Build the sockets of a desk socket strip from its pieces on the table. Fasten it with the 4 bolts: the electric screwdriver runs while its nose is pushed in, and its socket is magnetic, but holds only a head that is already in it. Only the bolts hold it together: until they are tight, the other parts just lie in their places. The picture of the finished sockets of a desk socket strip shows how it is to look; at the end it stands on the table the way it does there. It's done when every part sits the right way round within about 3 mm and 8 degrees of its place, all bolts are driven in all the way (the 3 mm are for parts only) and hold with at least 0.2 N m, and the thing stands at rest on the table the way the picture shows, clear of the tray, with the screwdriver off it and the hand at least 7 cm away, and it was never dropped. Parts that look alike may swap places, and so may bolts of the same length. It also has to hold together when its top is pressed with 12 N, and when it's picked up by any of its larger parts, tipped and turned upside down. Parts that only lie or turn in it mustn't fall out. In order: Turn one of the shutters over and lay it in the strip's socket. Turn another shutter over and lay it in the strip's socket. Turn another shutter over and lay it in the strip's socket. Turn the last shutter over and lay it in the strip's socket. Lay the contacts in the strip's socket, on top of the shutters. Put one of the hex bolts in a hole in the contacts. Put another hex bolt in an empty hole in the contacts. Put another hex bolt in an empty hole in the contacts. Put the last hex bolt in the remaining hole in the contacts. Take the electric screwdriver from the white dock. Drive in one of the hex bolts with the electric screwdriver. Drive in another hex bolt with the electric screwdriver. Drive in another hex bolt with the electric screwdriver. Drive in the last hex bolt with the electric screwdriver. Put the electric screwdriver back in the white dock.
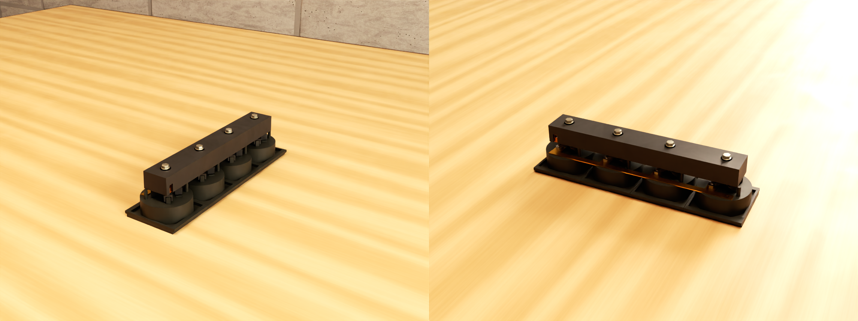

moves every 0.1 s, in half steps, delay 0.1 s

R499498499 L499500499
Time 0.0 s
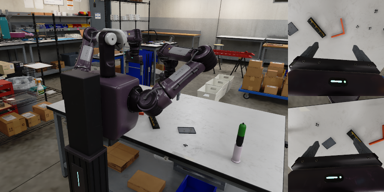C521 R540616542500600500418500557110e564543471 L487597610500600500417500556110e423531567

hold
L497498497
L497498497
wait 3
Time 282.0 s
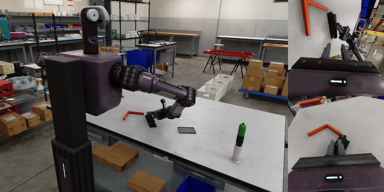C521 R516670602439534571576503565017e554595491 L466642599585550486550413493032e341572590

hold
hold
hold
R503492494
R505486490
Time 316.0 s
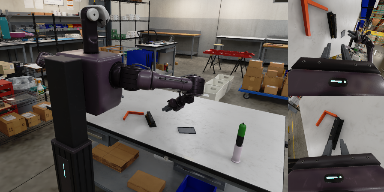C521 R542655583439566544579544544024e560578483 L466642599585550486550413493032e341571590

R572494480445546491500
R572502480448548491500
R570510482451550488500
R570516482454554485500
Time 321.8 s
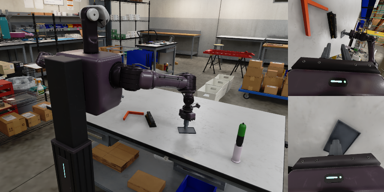C521 R577681564500600500552500414000e555580501 L466642599585550486550414493032e341571590

R501480499
R500484497500504500524
R499490499500512500500
R497496497500524500500
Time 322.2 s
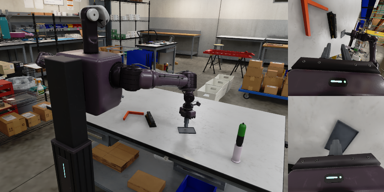C521 R577677565500600500549500413000e556578500 L466642599585550486550413493032e341572590

R497498494500538500500
R497496494500550500500
R496496496500562500500
R494496497500568500500
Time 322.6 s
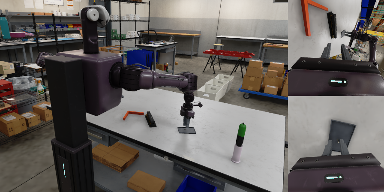C521 R577677564500600500519500402024e556579499 L466642599585550486550414493032e341572590

R495496494500570500500
R496496496500570500500
R497496494500570500500
R496494496500570500500
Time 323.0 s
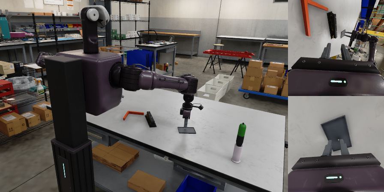C521 R576676564500600500466500406024e556582497 L466642599585550486550414493032e341572590

R495496494500570500500
R496496496500568500500
R496498496500568500500
R497498497500570500500e497504503
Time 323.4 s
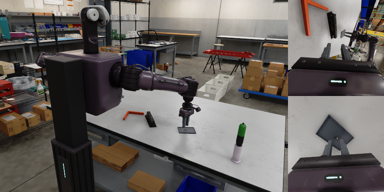C521 R575676563500600500423500436024e556584496 L466642599585550486550413493032e341572590

R494498497500570500500
R496496496500570500500
R497498494500570500500
R497498497500570500500
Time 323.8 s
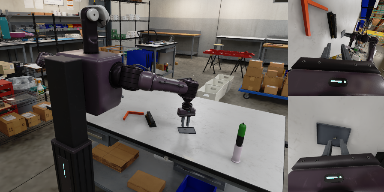C521 R575675563500600500401500485024e556585495 L466642599585550486550413493032e341572590

R496500496500570500500e497502503
R495500494500570500500
R496498496500570500500e500500500
R495498494500570500500
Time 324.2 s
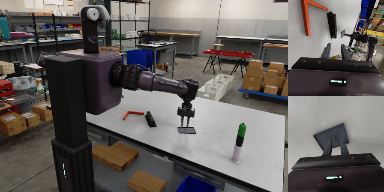C521 R574676562500600500410500544024e556587494 L466642599585550486550414493032e341572590

R496496496500570500500e500494503
R496500496500570500500
R497500497500570500500
R496500496500566500500
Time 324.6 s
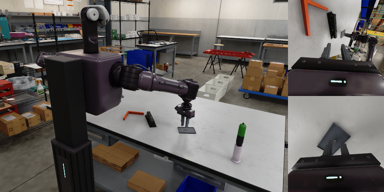C521 R573676561500600500446500584024e556587493 L466642599585550486550414493032e341571590

R497498497500558500500
R497500497500546500500
R497500497500532500500
R499498496500518500500
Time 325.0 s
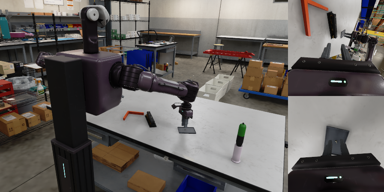C521 R573676561500600500477500597024e556589493 L466642599585550486550414493032e341571590

R499498496500508500500
hold
hold
hold
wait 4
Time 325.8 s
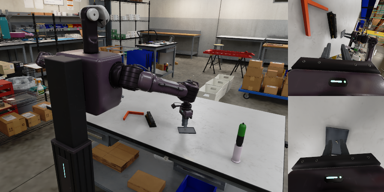C521 R573676561500600500482500598024e555589492 L466642599585550486550414493032e341571590

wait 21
R499498499501498499500
R499496499501492499500
R500494497500482500500
R500492497500472500500e502484509
R500492497500464500500e505476509
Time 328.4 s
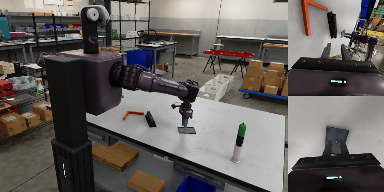C521 R573675561500600500473500596024e556587492 L466642599585550486550414493032e341571590

R500496497500466500500
R502500496500474500500
R500504497500484500500
R500504497
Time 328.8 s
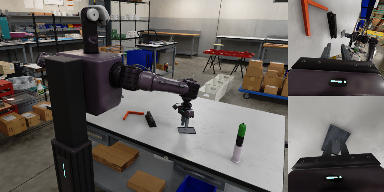C521 R573675561500600500453500588024e557585492 L466642599585550486550413493032e341572590

R499504499500498500500
hold
hold
hold
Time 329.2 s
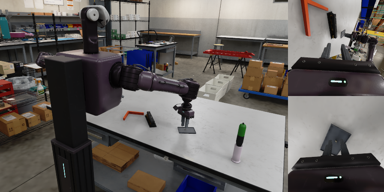C521 R574676561500600500450500587024e556586492 L466642599585550486550414493032e341571590

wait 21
R500498497501500501486
R500504497501502501500
R499508499
R499508499500502500500
R499508499
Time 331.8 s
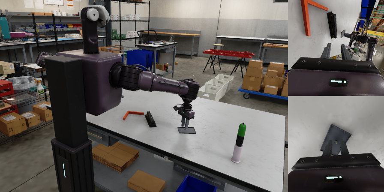C521 R574677561499600500451499587024e556586493 L466642599585550486550414493032e341571590

R497508497501502499500
R497508497501504499500
R499506499500504500500
R500506500
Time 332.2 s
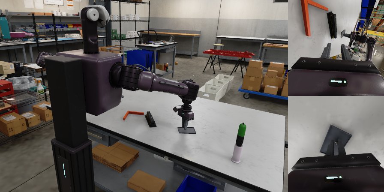C521 R573679561500600501453499588010e556587492 L466642599585550486550414493032e341571590

R499508499500502500500
R497510497
R499508499
R499506499
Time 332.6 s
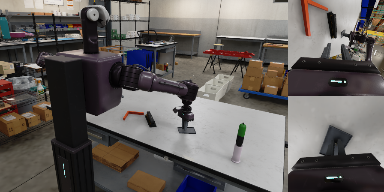C521 R573681561500600500454500589010e555588493 L466642599585550486550414493032e341571590

R499504499
R500504497
R500502497
hold
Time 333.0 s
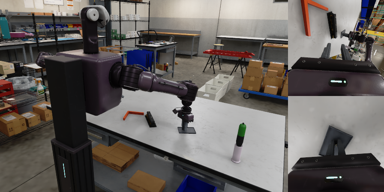C521 R573682561500600500454500589010e555589493 L466642599585550486550413493032e341571590

R500504497
hold
R499498499
hold
hold
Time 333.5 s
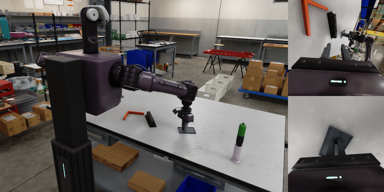C521 R573682561500600500454500589010e555589494 L466642599585550486550413493032e341571590

R500498497
hold
hold
hold
R499500499
R499500499500500500490
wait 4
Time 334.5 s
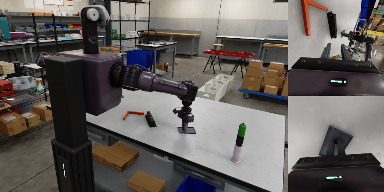C521 R574682561500600500454500589010e555589494 L466642599585550486550413493032e341571590

hold
hold
R497494497
R497488497
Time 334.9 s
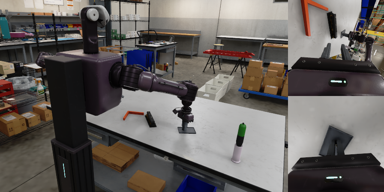C521 R573682561500600500454500589006e555589493 L466642599585550486550414493032e341572590

R500478497
R499474499
R499476499
R499478499
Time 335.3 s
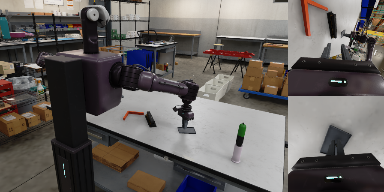C521 R573678561500600500454499589006e556587492 L466642599585550486550413493032e341571590

R499476499
R500474497
R500480497
R497490497e501488507
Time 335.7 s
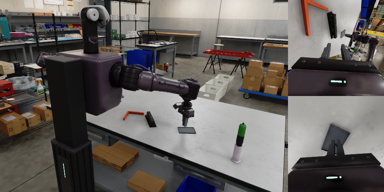C521 R574673561500600500454500589006e557585491 L466642599585550486550413493032e341571590

hold
hold
R499498499
hold
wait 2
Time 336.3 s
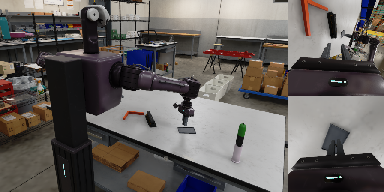C521 R573672561500600500454500589006e557584492 L466642599585550486550414493032e341571590

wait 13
R497498497501496499500
R493494498501488499500
R489490500504476499500
R482486501509460498500
R476482500510446496500
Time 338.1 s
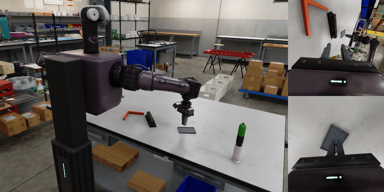C521 R572671561500600502445499584006e558583490 L466642599585550486550414493032e341571590

R470476500512436495500
R467474503512432495500
R467476503512430492500
R467478503512430489500
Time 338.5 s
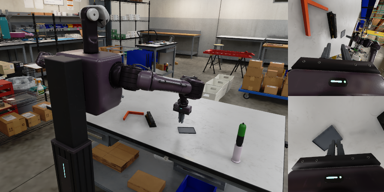C521 R565666562501599512410496544006e560581481 L466642599585550486550413493032e341571590

R466478504512432489500e505484479
R466478504512432486500
R467480503512430483500
R469482502511432482500
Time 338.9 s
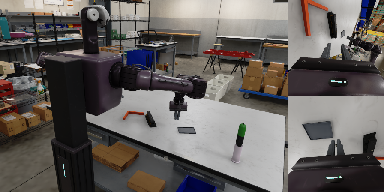C521 R559662563502598521400503498006e561578477 L466642599585550486550414493032e341572590

R470484503511432482500
R470486503512432481500
R467486500511432479500
R466488499511432476500e501490486
